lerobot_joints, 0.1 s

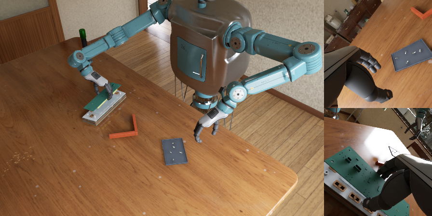R joints 68 29 -47 56 95 -96 -91, 544 -206 79, -3 8 -100, -34 94 9, 55, tips 16 10 124, 21 80 125, 4 80 125. L joints 11 101 -21 127 66 -35 34, 429 370 143, 0 0 -100, -96 27 0, 56, tips 15 -11 124, 21 -82 125, 4 -83 126. Torso joints 256. Base. Camera 1155 927 1044, -51 -57 -64, -75 67 -1
{"right_j1.pos": 67.9, "right_j2.pos": 28.7, "right_j3.pos": -47.3, "right_j4.pos": 55.9, "right_j5.pos": 95.0, "right_j6.pos": -95.5, "right_j7.pos": -90.7, "right_grip.pos": 58, "right_thumb_x.pos": 15.7, "right_thumb_y.pos": 9.8, "right_thumb_z.pos": 124.4, "right_index_x.pos": 21.1, "right_index_y.pos": 80.5, "right_index_z.pos": 125.2, "right_middle_x.pos": 3.8, "right_middle_y.pos": 80.0, "right_middle_z.pos": 124.7, "left_j1.pos": 11.3, "left_j2.pos": 101.4, "left_j3.pos": -20.8, "left_j4.pos": 127.3, "left_j5.pos": 66.0, "left_j6.pos": -34.5, "left_j7.pos": 34.4, "left_grip.pos": 58, "left_thumb_x.pos": 15.3, "left_thumb_y.pos": -11.4, "left_thumb_z.pos": 124.3, "left_index_x.pos": 20.9, "left_index_y.pos": -82.3, "left_index_z.pos": 125.2, "left_middle_x.pos": 4.2, "left_middle_y.pos": -82.6, "left_middle_z.pos": 125.6, "t1.pos": 255.5, "forward.pos": 0.0, "left.pos": 0.0, "turn_left.pos": 0.0}

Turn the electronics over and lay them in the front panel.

{"right_j1.pos": 67.9, "right_j2.pos": 28.7, "right_j3.pos": -47.3, "right_j4.pos": 56.0, "right_j5.pos": 95.0, "right_j6.pos": -95.5, "right_j7.pos": -90.6, "right_grip.pos": 42, "right_thumb_x.pos": 15.6, "right_thumb_y.pos": 17.8, "right_thumb_z.pos": 124.3, "right_index_x.pos": 20.9, "right_index_y.pos": 75.7, "right_index_z.pos": 124.7, "right_middle_x.pos": 4.8, "right_middle_y.pos": 76.0, "right_middle_z.pos": 123.8, "left_j1.pos": 11.3, "left_j2.pos": 101.4, "left_j3.pos": -20.8, "left_j4.pos": 127.4, "left_j5.pos": 65.9, "left_j6.pos": -34.5, "left_j7.pos": 34.5, "left_grip.pos": 59, "left_thumb_x.pos": 15.1, "left_thumb_y.pos": -11.2, "left_thumb_z.pos": 125.0, "left_index_x.pos": 20.8, "left_index_y.pos": -82.3, "left_index_z.pos": 125.2, "left_middle_x.pos": 4.2, "left_middle_y.pos": -82.4, "left_middle_z.pos": 124.8, "t1.pos": 255.6, "forward.pos": 0.0, "left.pos": -0.2, "turn_left.pos": 0.0}
